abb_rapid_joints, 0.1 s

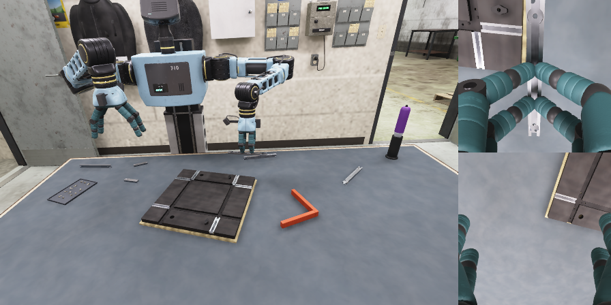R joints 93 10 -70 60 -98 109 139, 556 -59 288, 0 0 -100, 0 100 0, 112, tips 19 -66 131, 19 66 131, -19 66 131, -19 -66 131. L joints 90 86 -99 125 82 -78 28, 390 334 122, 9 -2 -100, -98 20 -9, 0, tips 19 7 129, 19 -7 129, -19 -7 129, -19 7 129. Torso joints 658. Base. Camera 1227 293 548, -89 -3 -46, -1 100 -5
T_ROB_R: MoveAbsJ [93.5,10.3,-70.1,60.1,-97.6,109.5,139.1], vmax, fine, tool0;
T_ROB_R: g_MoveTo 111.7;
T_ROB_R: Set_thumb [18.6,-65.8,131.2];
T_ROB_R: Set_index [18.6,65.7,131.2];
T_ROB_R: Set_middle [-18.6,65.7,131.2];
T_ROB_R: Set_ring [-18.6,-65.7,131.2];
T_ROB_L: MoveAbsJ [90.2,86.0,-98.6,125.5,82.3,-78.4,28.5], vmax, fine, tool0;
T_ROB_L: g_MoveTo 0.0;
T_ROB_L: Set_thumb [18.5,6.7,129.4];
T_ROB_L: Set_index [18.6,-6.7,129.1];
T_ROB_L: Set_middle [-18.6,-6.7,129.1];
T_ROB_L: Set_ring [-18.6,6.9,128.9];
Set_torso [657.6];
Set_base [0.0,0.0,0.0];

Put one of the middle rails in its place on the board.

T_ROB_R: MoveAbsJ [92.5,10.8,-70.4,61.1,-97.9,108.8,139.4], vmax, fine, tool0;
T_ROB_L: MoveAbsJ [87.5,73.5,-100.9,122.3,78.3,-73.6,36.8], vmax, fine, tool0;
T_ROB_L: Set_thumb [18.6,-4.1,123.4];
T_ROB_L: Set_index [18.6,10.2,120.1];
T_ROB_L: Set_middle [-18.6,9.4,120.1];
T_ROB_L: Set_ring [-18.6,-9.8,119.9];
Set_torso [666.2];
